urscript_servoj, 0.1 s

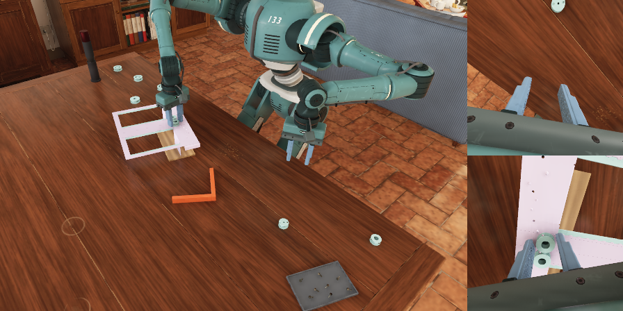R joints 109 12 -128 89 -67 58 -32, 473 -54 846, 0 0 -100, 99 10 0, 34. L joints 65 90 -66 120 -92 88 61, 348 409 904, 4 0 -100, 52 -85 2, 43. Torso joints 340. Base. Camera 1012 866 1554, -51 -57 -64, -76 65 2
servoj([1.9101, 0.2112, -2.2373, 1.5579, -1.1731, 1.0201, -0.5550]) # right
rq_move(175) # right
servoj([1.1324, 1.5789, -1.1452, 2.0975, -1.6038, 1.5278, 1.0715]) # left
rq_move(156) # left
set_torso([0.340])
set_base([0.000, 0.000, 0.0000])

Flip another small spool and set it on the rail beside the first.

servoj([1.9166, 0.2156, -2.2320, 1.5623, -1.1715, 1.0261, -0.5541]) # right
rq_move(157) # right
servoj([1.0603, 1.5397, -1.1978, 2.0069, -1.7324, 1.3594, 0.9178]) # left
set_base([0.000, 0.000, -0.0001])
